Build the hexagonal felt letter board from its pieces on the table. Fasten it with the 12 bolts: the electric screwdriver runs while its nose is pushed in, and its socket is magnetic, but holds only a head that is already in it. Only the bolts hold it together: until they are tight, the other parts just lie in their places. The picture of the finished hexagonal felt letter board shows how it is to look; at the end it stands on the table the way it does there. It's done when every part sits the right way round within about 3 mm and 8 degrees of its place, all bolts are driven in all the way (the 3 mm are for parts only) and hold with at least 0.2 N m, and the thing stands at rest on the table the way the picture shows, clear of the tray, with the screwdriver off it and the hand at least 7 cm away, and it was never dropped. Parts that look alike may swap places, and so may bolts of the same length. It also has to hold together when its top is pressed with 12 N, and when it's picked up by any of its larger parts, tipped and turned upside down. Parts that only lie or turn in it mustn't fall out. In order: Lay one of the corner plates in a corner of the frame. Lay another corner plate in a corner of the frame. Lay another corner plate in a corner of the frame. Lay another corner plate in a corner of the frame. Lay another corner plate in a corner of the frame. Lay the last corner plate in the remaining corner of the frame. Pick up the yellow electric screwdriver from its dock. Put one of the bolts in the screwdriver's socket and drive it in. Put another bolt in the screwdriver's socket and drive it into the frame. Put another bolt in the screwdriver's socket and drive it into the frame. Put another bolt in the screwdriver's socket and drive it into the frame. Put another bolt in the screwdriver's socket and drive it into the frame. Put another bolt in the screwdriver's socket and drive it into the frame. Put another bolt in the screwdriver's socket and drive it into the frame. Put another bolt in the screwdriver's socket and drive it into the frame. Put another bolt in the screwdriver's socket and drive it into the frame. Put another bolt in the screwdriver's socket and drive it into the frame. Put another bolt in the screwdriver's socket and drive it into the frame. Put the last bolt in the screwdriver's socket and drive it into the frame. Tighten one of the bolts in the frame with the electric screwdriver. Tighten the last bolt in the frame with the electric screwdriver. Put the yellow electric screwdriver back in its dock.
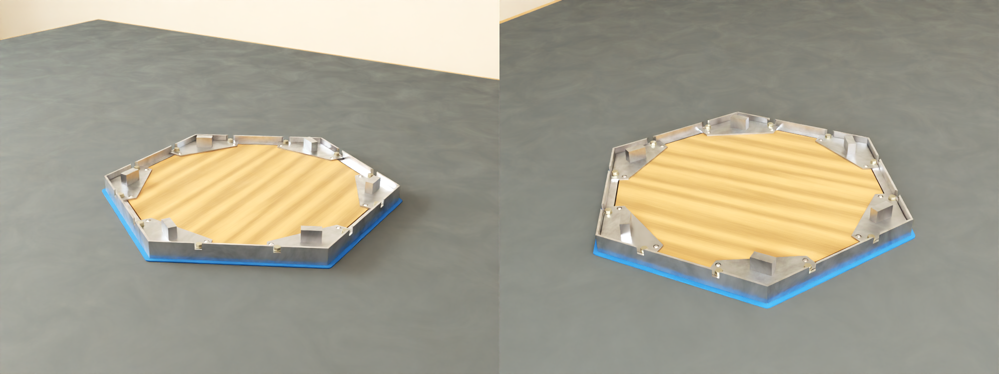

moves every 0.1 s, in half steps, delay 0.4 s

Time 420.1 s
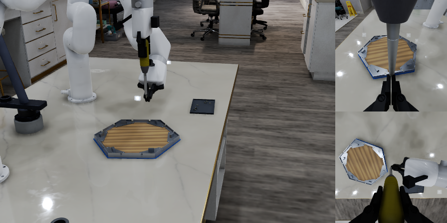C523 R478588593500600501523499597034e397529523 L479633597480551417403500523002e426518658

R502500500
R502502500
R502504500
R500502502
R500502502
R500502500500518500500
R500502500500558500500
R500500498500590500500
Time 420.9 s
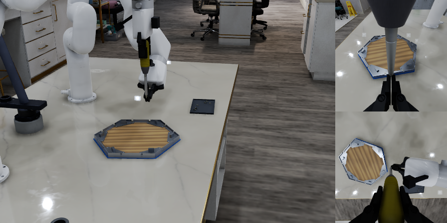C523 R478589593500600501523499597034e397529523 L479633597480551417403500523002e426518658

R500500500500602500500
R498500500500604500500
R498500500500602498500e487500513
R498500500500570498500
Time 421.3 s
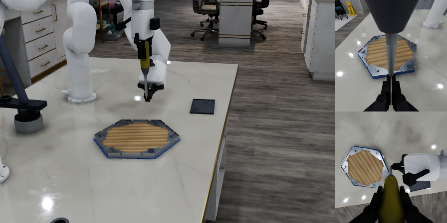C523 R478589593500600501549499587034e397529524 L479633597480551417403500523002e426518658

R500498500500502500500
R501498498500446500500
R500500500500426500500
R500500500500424500500
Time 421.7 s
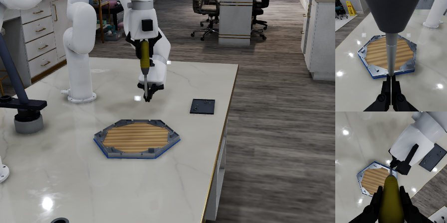C523 R478589593501600500595499531034e395529525 L479633597480551417403500523002e426519658

R500500500500426500500
R501500498500426500500
R502500500500424500500
R502500500500428500500
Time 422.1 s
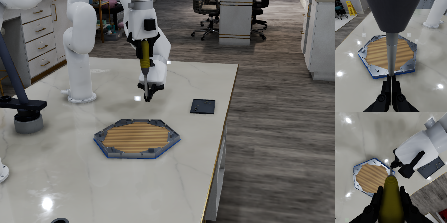C523 R478589593501600500578499562034e395529525 L479633597480552417403500523002e426518658

R500498500500438500500
R500496500500462500500
R500496500500502500500
R500496500500526500500
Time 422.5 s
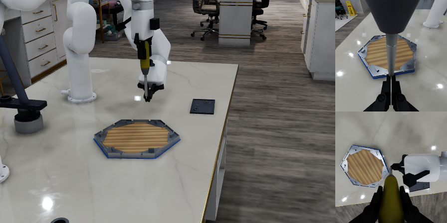C523 R478590593501600501533499594034e396529523 L479633597480551417403500523002e426518658

hold
R500498500500506500500
hold
hold
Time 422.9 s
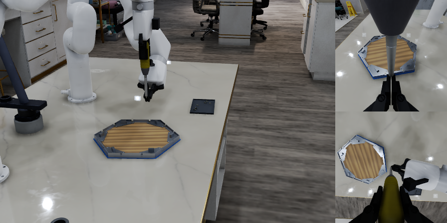C523 R478590593500600501518499598034e397529523 L479633597480551416403500523002e426518658

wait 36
L500502498500500500514
L500502498500500500506
hold
hold
hold
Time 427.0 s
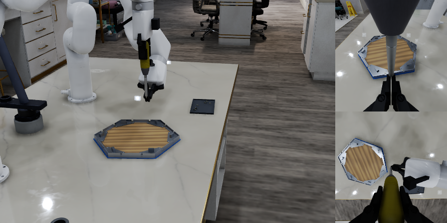C523 R478590593500600501523499597034e397529523 L479633597480551416403500523002e426519658

hold
hold
hold
hold
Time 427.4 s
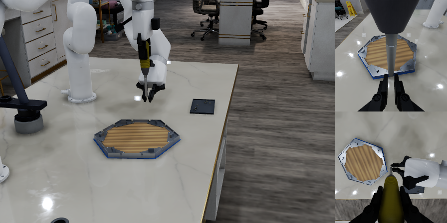C523 R478590593500600501523499597034e397529523 L479633597480551416403500523012e426519659

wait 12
R499494494 L502500508
R496492484 L504498517
R491490469500498500500 L511498538501500498500
R479496456500496500500 L519498563
R464502445500492500500 L535498576508506484500
R450510436500488500500 L555498573518516463500
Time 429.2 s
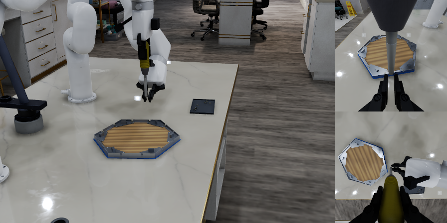C523 R478589592500600501523499597034e397528523 L479633598480551417403500523012e426519659

R441518428500486500500 L573498554528528444496
R438522424500486500500 L581502536536536436500
R434522423498484500500 L580502516540542435500
R432518424498484500500 L582502515543546438500
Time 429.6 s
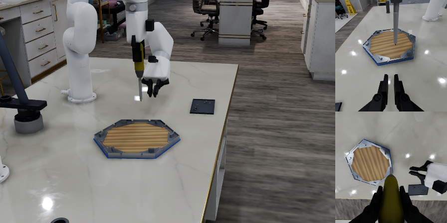C523 R472589582501600501519499598034e391523516 L484633611482557419404508526012e425518661

R431518426500484502500 L582500515546548442500
R433522428500486502500e441494434 L579496514548550445500
R438524431500486502500 L581494511551554448500
R446524439498486500500 L581496511553556454500
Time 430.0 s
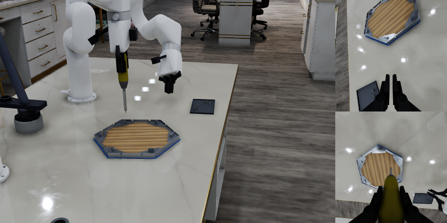C523 R458594566501600501507499600034e377516502 L501633619495580440426537556006e423518658

R458526453498490500500 L579502512552554461500
R472534470 L573512511552548469500
R486536483500498502500 L558528509542538478500
R496526493 L532544505525524486500
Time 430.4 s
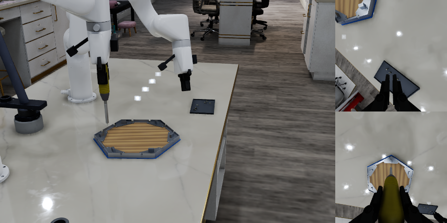C523 R443600549501600501495499600034e361515485 L520633623513596474475529592006e427519656

R501512498 L513548503513512493500
L503536497
L502518500
R500498500 L500508500502500500500
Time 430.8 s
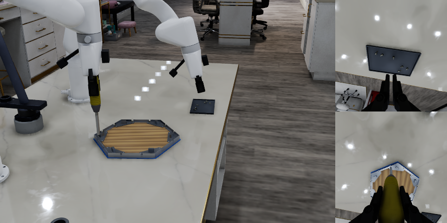C523 R439607545500600501493499600034e358515483 L533638625526597497505502600006e437523654

L498504500
L500500498
hold
hold
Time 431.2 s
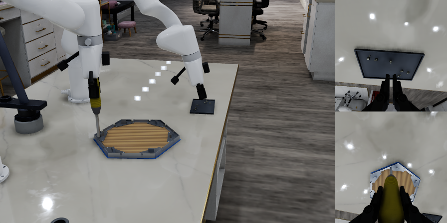C523 R440608545500600501493499600034e359515483 L533643625527596498507500600006e440525654

hold
hold
hold
hold
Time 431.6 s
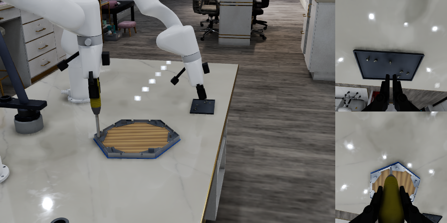C523 R440608545500600501493499600034e359515483 L533643625527596499507499600006e440525653

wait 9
R500500500 L498506500
R501504498 L496514499
R500506498 L492524500500502500500
R500504498 L492526500
R500500500 L494522501
R500500500 L496518499
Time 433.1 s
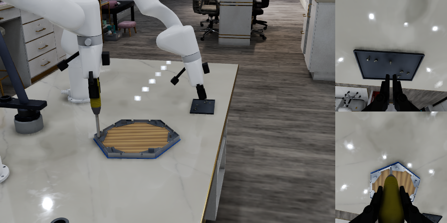C523 R440608545500600501493499600034e359515483 L533644625527596499507499600006e441525653

R500502500 L500512498
R502504500 L500510500
hold
hold
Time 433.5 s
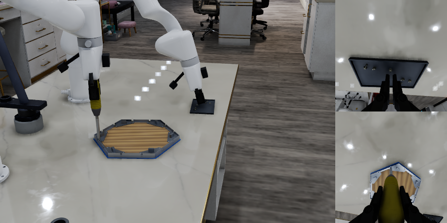C523 R440609545500600501493499600034e359515483 L532649625527596499508499600006e443527653

hold
hold
hold
hold
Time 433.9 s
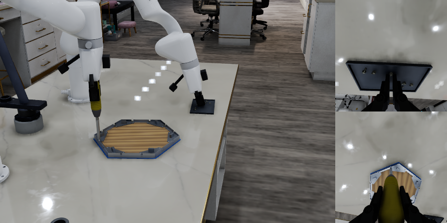C523 R440610544500600501493499600034e359515484 L532650625527596499508499600006e444527653

R500500500500500498500 L500502500
R500502502 L500502500500500500495
R500504500
R500504500
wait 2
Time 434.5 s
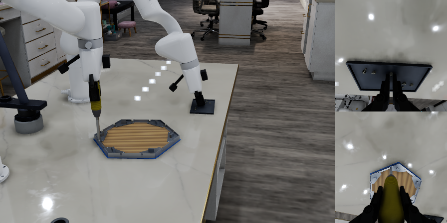C523 R440611544500600501493499600034e359515484 L532650625527596499508499600006e444527653

hold
hold
hold
hold
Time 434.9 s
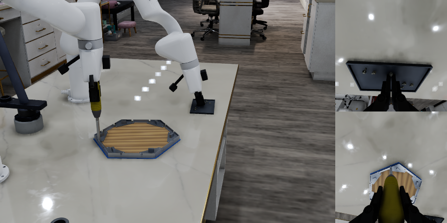C523 R440611545500600501493499600034e360515484 L532650625527596499508499600002e444527653

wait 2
R500504500 L500496502
R500506500 L498482500
R500508498 L498458499498498500500
R500510498498500500500 L493432498494496501500
R498512499 L477430497482484509500
L453448491460464522500
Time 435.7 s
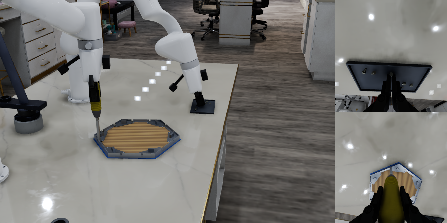C523 R440611545500600501493499600034e359515484 L531650625527596499508499600002e444527653

R497510497 L430474484448450533500
L420488484443442538500
L417498479445444544500
R498508499 L418500483446444550500
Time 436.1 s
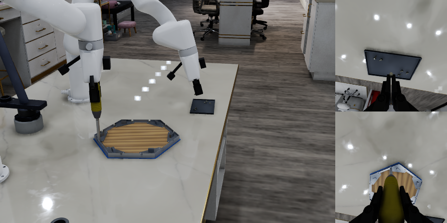C523 R440611545500600501493499600034e360515484 L526636624521597488494513599002e432521656

L421498480451448553500
R499508496 L420496484453450559500
R499510496 L418498483454454565500
L424496483458458564500
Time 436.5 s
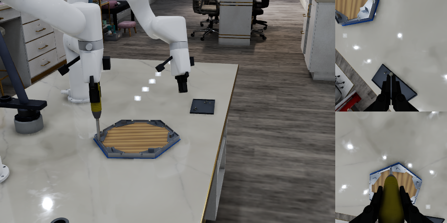C523 R440611545499600501493499600034e360515484 L511635621506591460453538579002e425518657

L432498484465466560500
L444498489472474552500
R497508497 L459498491479482540500
L474498494488490528500
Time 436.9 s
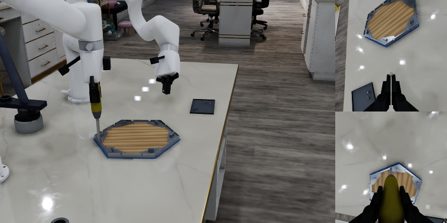C523 R440612545499600501493499600034e360515484 L492634617489570429412526540002e423518660

L486498495494496516500
R497510497
hold
hold
